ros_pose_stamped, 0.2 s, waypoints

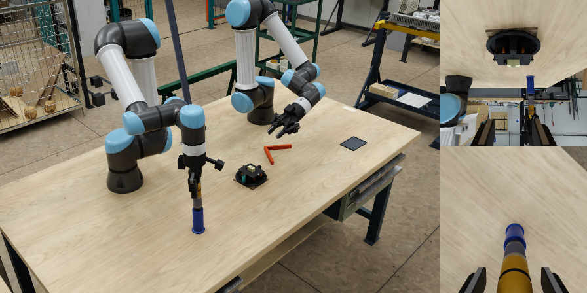R 481 -386 188, 0 1 -100, 64 -76 -1, 58. L 408 115 182, -3 -92 -40, 100 -3 -1, 40. Camera 1393 -1133 1067, -62 59 -52, 68 73 0
right_pose: {position: {x: 0.4812, y: -0.3863, z: 0.1882}, orientation: {x: -0.939, y: -0.343, z: -0.003, w: 0.006}}
right_gripper: {position: 0.0583}
left_pose: {position: {x: 0.4078, y: 0.1154, z: 0.1819}, orientation: {x: 0.600, y: 0.583, z: -0.395, w: 0.379}}
left_gripper: {position: 0.0403}

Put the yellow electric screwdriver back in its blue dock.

right_pose: {position: {x: 0.4821, y: -0.3860, z: 0.2542}, orientation: {x: -0.939, y: -0.343, z: 0.001, w: 0.004}}
left_pose: {position: {x: 0.4077, y: 0.1154, z: 0.1819}, orientation: {x: 0.601, y: 0.583, z: -0.394, w: 0.379}}
